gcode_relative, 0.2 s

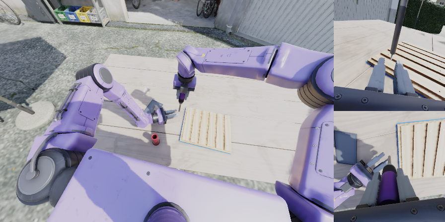R 481 19 1009, 0 0 -100, 7 -100 0, 30. L 469 40 839, 49 -86 -12, -87 -50 0, 20. Base. Camera 117 15 1468, 49 11 -86, 22 -97 0

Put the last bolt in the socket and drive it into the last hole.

T1 G91 G1 X-29.3 Y-15.2 Z-10.3 A0.0 B0.0 C0.0 S20.8
T2 G91 G1 X-1.4 Y3.0 Z21.1
